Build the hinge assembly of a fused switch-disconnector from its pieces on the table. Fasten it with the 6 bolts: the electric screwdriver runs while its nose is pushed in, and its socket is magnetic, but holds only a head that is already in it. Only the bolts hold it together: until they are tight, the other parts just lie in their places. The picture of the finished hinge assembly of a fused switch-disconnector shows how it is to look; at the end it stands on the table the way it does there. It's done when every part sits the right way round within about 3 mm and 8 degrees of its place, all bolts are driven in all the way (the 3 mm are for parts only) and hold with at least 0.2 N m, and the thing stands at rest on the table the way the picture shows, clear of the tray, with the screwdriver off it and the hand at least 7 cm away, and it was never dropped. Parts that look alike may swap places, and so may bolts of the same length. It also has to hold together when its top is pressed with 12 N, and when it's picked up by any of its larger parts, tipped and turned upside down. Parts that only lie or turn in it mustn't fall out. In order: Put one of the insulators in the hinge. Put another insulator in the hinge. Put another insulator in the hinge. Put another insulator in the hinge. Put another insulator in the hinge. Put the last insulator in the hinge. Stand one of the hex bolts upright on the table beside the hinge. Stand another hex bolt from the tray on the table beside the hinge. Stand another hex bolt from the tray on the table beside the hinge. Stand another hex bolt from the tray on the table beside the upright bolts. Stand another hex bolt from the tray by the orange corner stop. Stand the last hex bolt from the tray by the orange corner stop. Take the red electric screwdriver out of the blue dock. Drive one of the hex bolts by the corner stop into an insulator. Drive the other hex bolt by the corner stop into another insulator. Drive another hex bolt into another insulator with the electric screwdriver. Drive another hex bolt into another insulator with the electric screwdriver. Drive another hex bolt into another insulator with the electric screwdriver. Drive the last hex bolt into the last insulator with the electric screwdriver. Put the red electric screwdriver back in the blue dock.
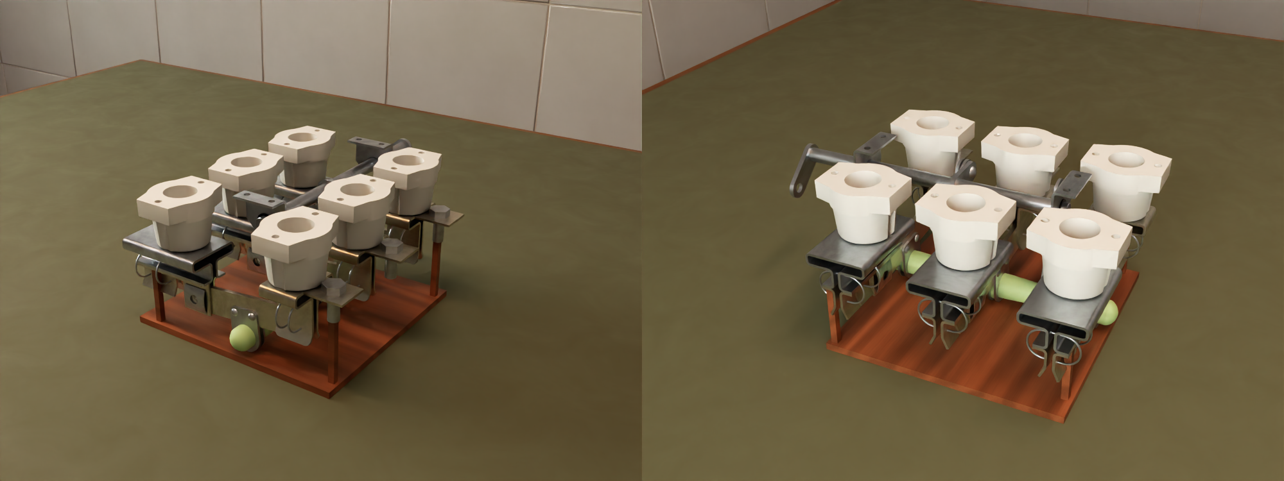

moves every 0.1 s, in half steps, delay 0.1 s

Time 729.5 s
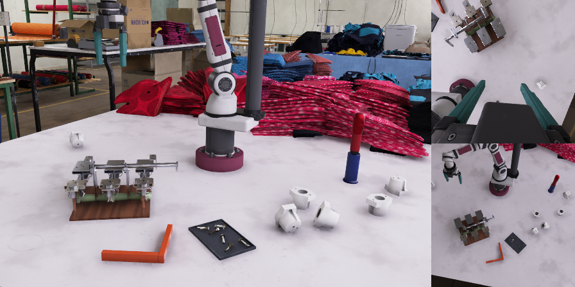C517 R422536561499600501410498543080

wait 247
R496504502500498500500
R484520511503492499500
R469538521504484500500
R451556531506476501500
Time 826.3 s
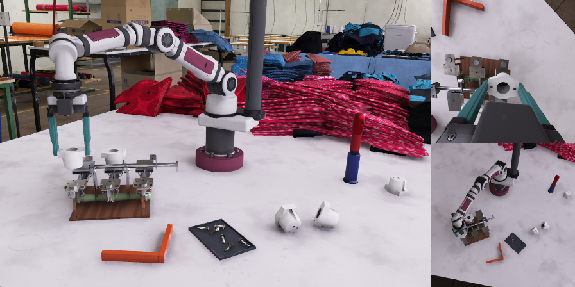C517 R415583484499600500401499486063

R500526500
R501512498
hold
R500500500
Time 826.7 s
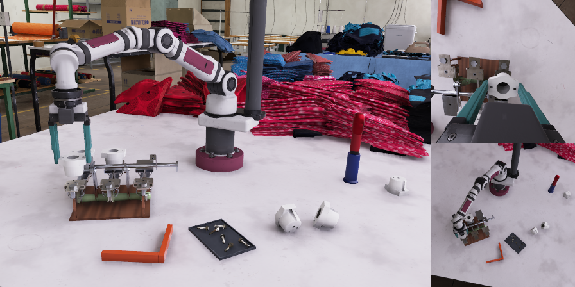C517 R415587484499600500401499486063

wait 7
R500506500
R501520498
R501524498
R500520500
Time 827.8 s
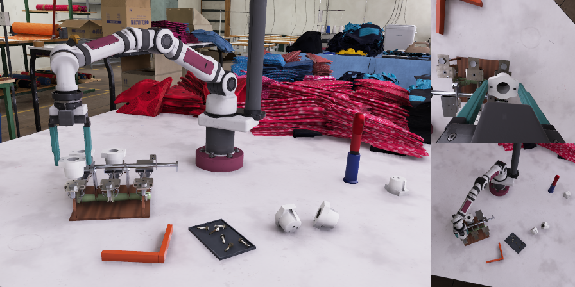C517 R415589484499600500401499486063

R500514500
R500512500
R500508500
hold
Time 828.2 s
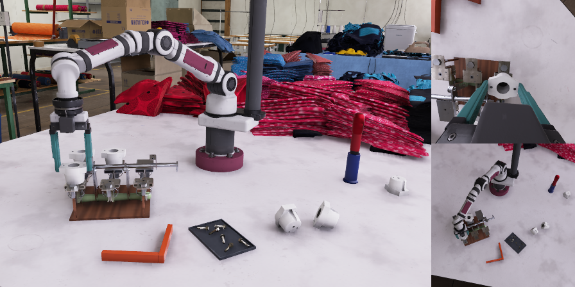C517 R415592484499600500401499486063

hold
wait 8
R503506499
hold
R503504499501500498500
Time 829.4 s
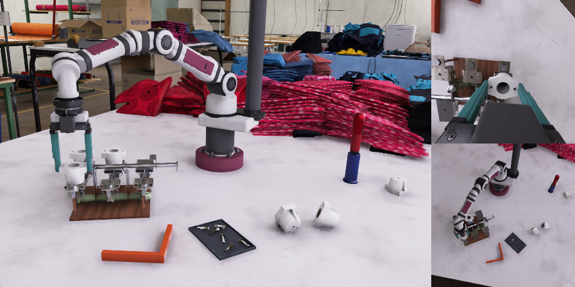C517 R415592483498600500401498486063

hold
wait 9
R503500499
R500486500
R498472499
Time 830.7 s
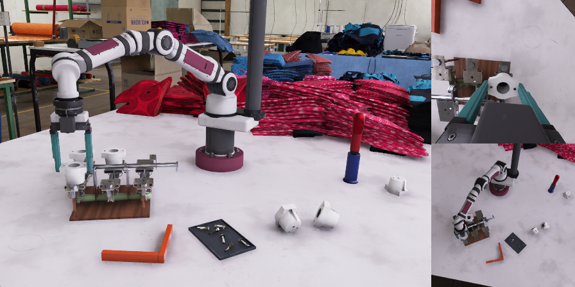C517 R416592483499600500401499486063

R500470500
R500476500500508500500
R500486500500530500500
R500496500500554500500
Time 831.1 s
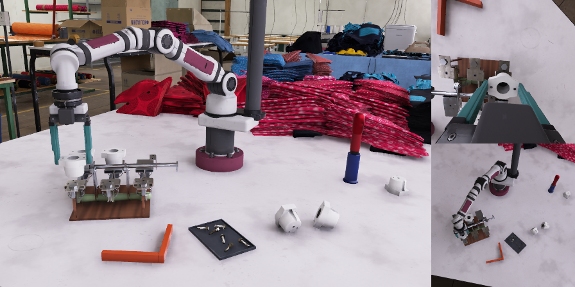C517 R415587483499600500401499489063

R500500500500578500500
R500500500501596498500
R500500500501602498500
R500500500500604500500
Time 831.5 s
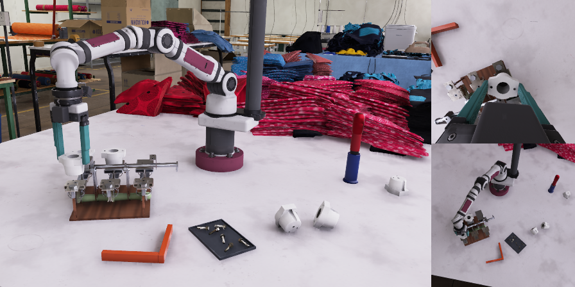C517 R416586483500600501409499543063

R501500498502604501500
R501498498503604499500
R500500500500604500500
R501500503500604500500
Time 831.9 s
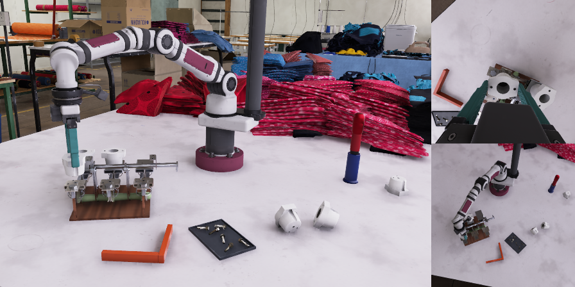C517 R417586482501600502466499594063

R501500503500604500500
R500498500500604500500
R500498500500604500500
R500500500500604500500
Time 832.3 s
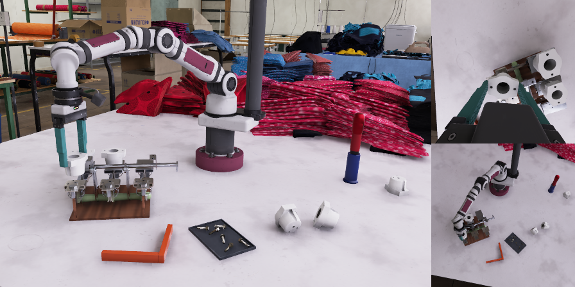C517 R417586482502600501542499591063

R501500498500604500500
R501498498500596500500
R500498500500574500500
R498500499500550500500
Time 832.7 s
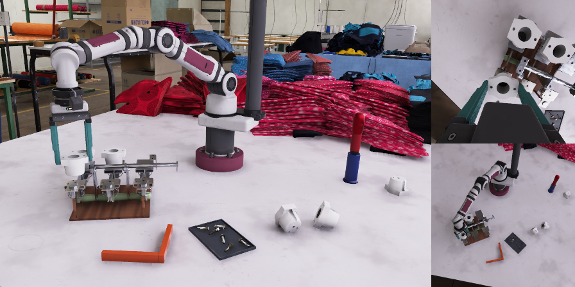C517 R416586482502600499593498536063

R498500499500524500500
R500500500
R500500500500500500500
hold
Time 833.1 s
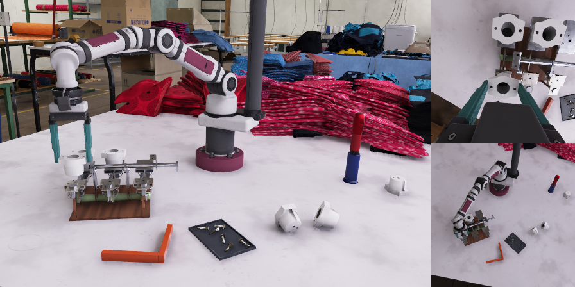C517 R416586481502600499599498514063

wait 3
R500498500500502500500
hold
hold
R500506500
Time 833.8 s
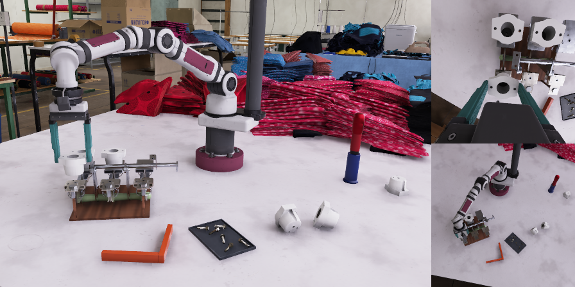C517 R416586481502600499599498513063

R499520502
R499528502
R499524502
R499518502
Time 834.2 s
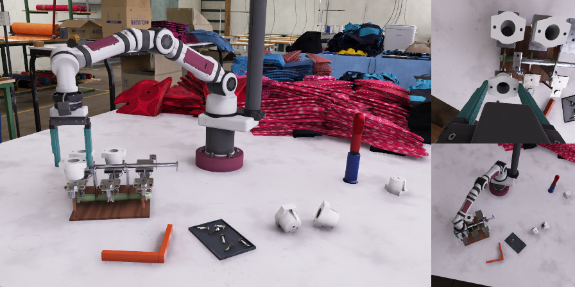C517 R416590482502600499599498513063

R500514500
R500510500
hold
hold
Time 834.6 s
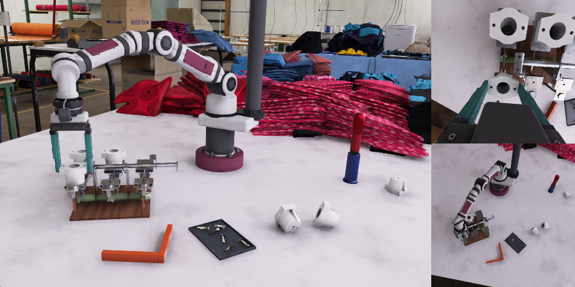C517 R416593482502600499599498513063

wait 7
R501504498500500500514
R501504498500500500510
hold
hold
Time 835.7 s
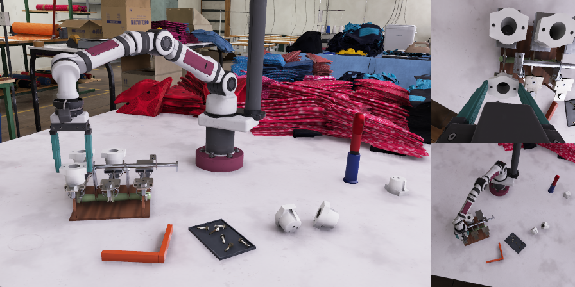C517 R416593482502600500599498513070

hold
hold
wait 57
R500486500
R500464500
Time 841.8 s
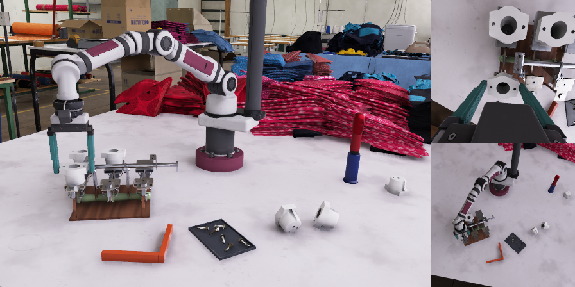C517 R416593482502600499599498513073

R506442494498498499500
R521424484495498497500
R538420471489498496504
R554428460485496494500
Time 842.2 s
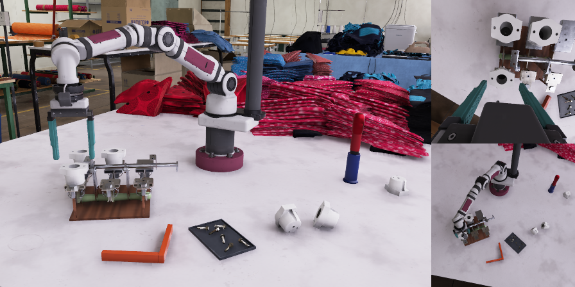C517 R418581480503600497599498514073

R568436452484496493500
R578442451482496492500
R587448452480496490500
R591454452478494489500
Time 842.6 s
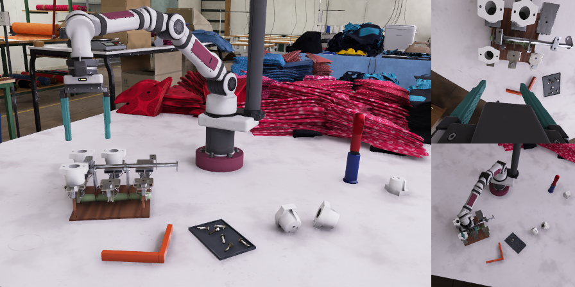C517 R432567470507599485598496517077

R595462454476494490500
R600474457476496490500
R603484464474496489500
R605492467474494489500
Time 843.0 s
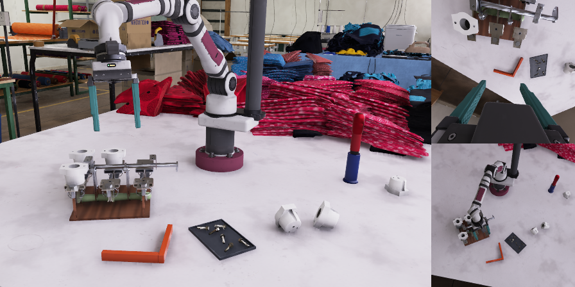C517 R452558460514594469597493522077

R606500474476494490500
R605508483476496490500
R606514491473494491500
R605518500473494491500
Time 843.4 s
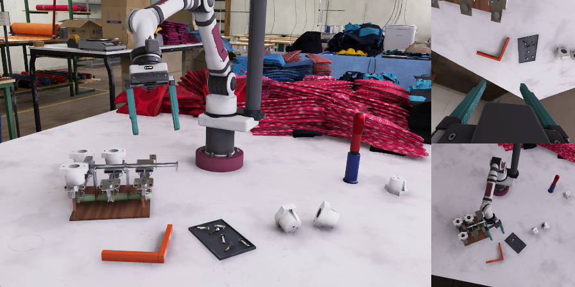C517 R475558455521586453596491527077

R603524507475496492503
R600528513477496491500
R592530517479496492500
R578530521481496493500
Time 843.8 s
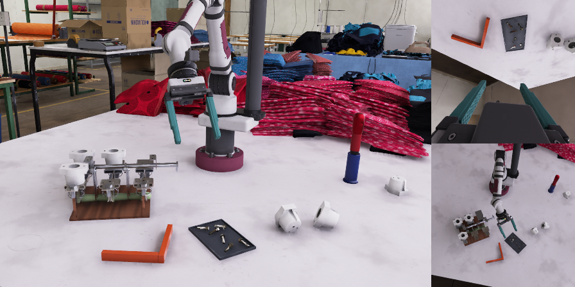C517 R497562455527574438595492532077

R567530524482496494500
R558532523484496495500
R554536523486498496500
R552538522486498496500
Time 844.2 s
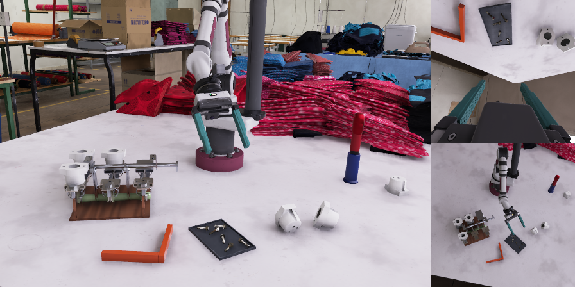C517 R512568460531564429593493535080

R556544524484496495500
R560556529482496494500
R562564532481498496500
R560570536481498496500
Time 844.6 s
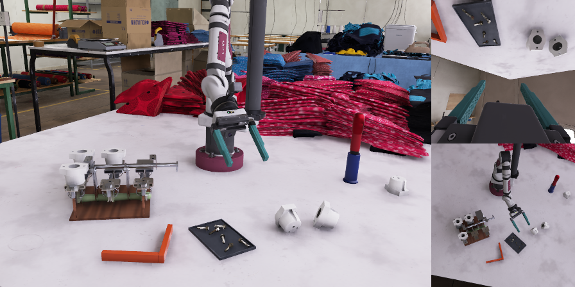C517 R525578465534554423593494537080

R556576535481496496500
R552582533481496496500
R547582530483498497500
R541578529484498495500
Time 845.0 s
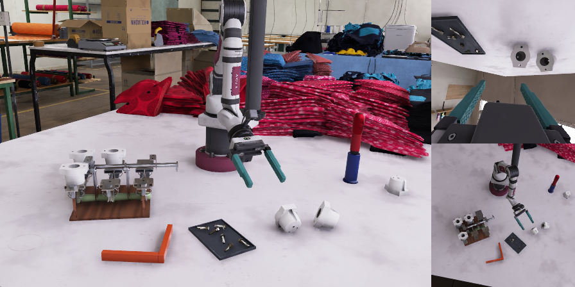C517 R537595473537542417592497539080

R532566524488498497500
R519548518492500498500
R510528511495500497500
hold
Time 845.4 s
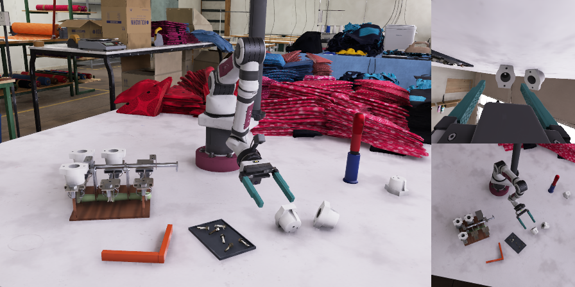C517 R544609478538534414592499540080

R502502501
hold
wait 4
R501500498
R504504489
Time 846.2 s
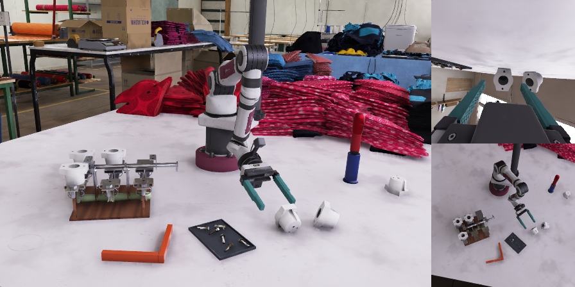C517 R545610479538533414592499540080

R509508477
R514512469
R516512465
R516510470
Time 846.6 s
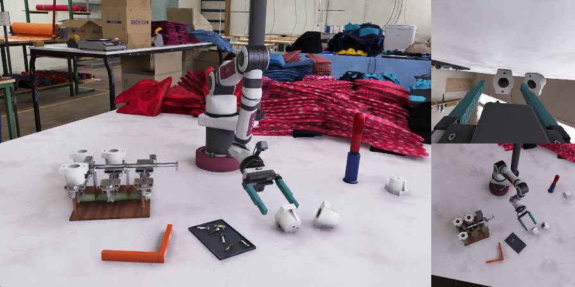C517 R547612474538532413592499540080

R512508477
R505506487
R502502497
hold
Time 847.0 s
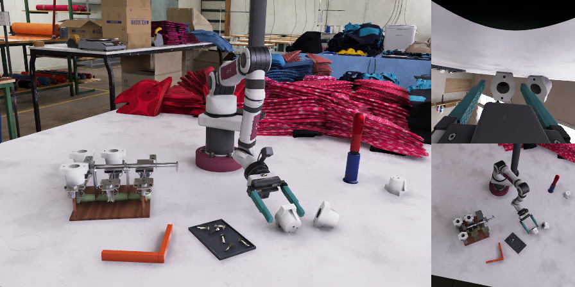C517 R549614469538532414592499540080

R500500500500500500460
hold
hold
hold
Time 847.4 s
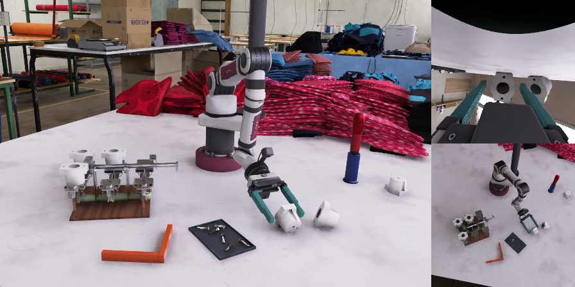C517 R549614469538532414592499540069

hold
hold
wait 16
R500494500
R498472499499500502500
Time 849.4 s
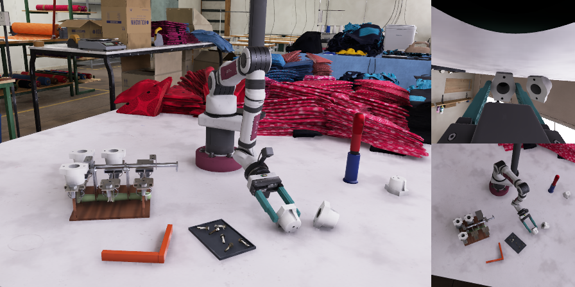C517 R549614469538533414592499540053

R494446499496496502500
R480422495487484506500
R467410492477472512500
R457406493467464516500
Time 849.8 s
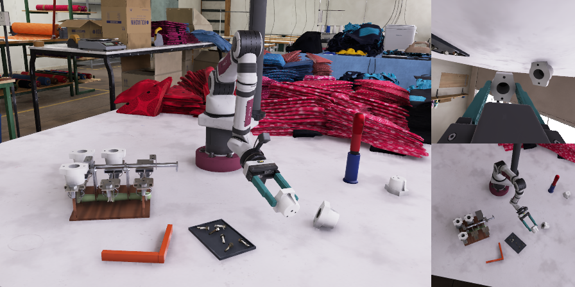C517 R546601469544529415588505547053

R454410496459460518500
R452418499457460521500
R451426501456462523500
R451434501455464525500
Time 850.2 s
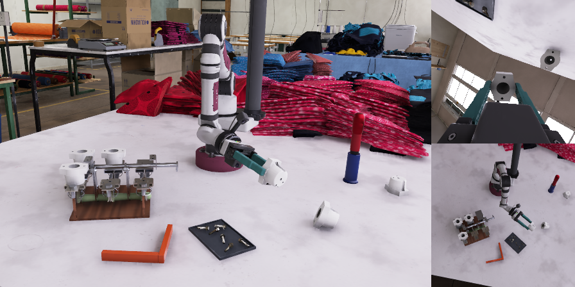C517 R537582469564515424569533564053

R451440501452466525500
R451448501452468525500
R452454499454468526500
R453456500454470526500
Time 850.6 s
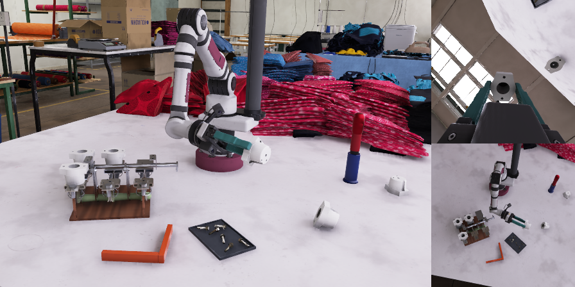C517 R526570470579505439543566562053

R453460505452472525500
R455466506452474525500
R455470506453474528500
R454474507453474528500
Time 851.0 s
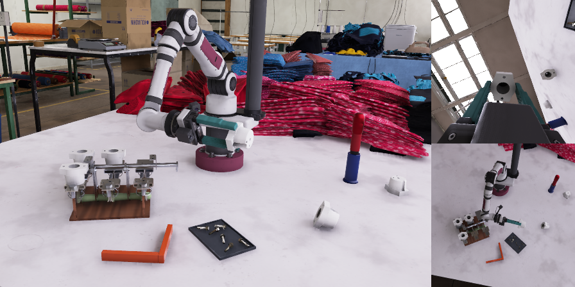C517 R516562471590505456515590540053

R454478507453474528500
R454480507453476528500
R455480506453476528500
R455482506455474529500
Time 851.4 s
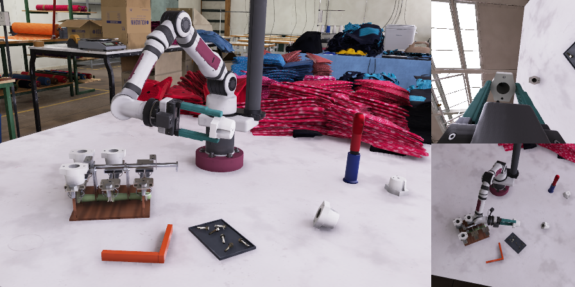C517 R505558473595513471488599506053

R454484507456474532500
R452486506456474532500
R450486505456474532500
R450488505456472532500
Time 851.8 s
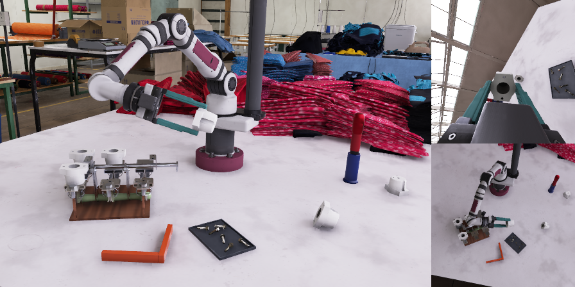C517 R495555475594529484467590470053

R450488505457472533500
R450492505459472534500
R449494507461470535500
R447498508464470537500
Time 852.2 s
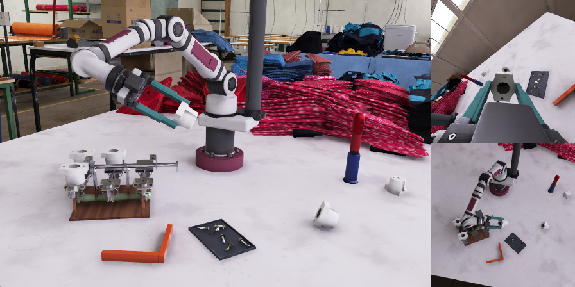C517 R483553476587549491457565437053

R444500508466470538500
R443504510468468539500
R443508510469466540500
R441512509471466541500
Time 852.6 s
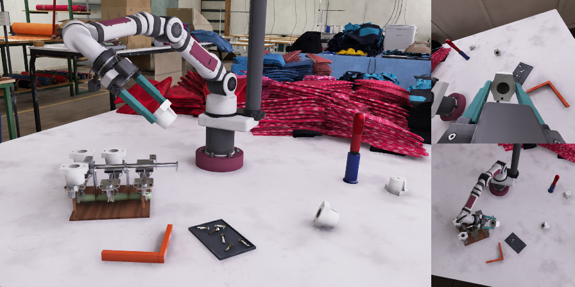C517 R470554478571570495461534414053

R440514511474466543500
R436518513478464545500
R435522515481464547500
R435528515485464549500
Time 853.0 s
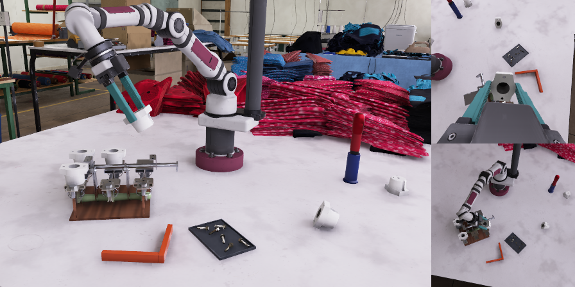C517 R456557481546589496479507402053

R434532514489464549500
R431538517494466550500
R437548521497468547500
R457558514500478535500
